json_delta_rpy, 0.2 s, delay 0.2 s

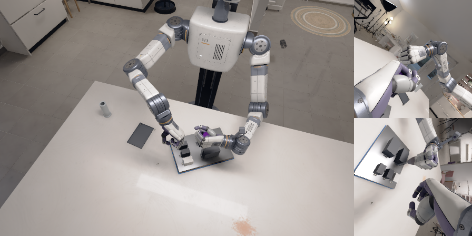R 674 -50 979, 49 -12 -87, -19 95 -24, 3, tips 18 33 106, 18 60 108, 6 43 74, -10 40 66, -21 39 59. L 556 28 1004, -48 -87 1, -86 48 -17, 0, tips 36 -65 101, 20 -36 70, 6 -34 71, -9 -29 68, -21 -28 68. Base. Camera 1045 81 1784, -54 -16 -83, -30 95 2

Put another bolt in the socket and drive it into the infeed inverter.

{"left": {"position": {"x": -0.9, "y": 0.6, "z": -1.5}}}
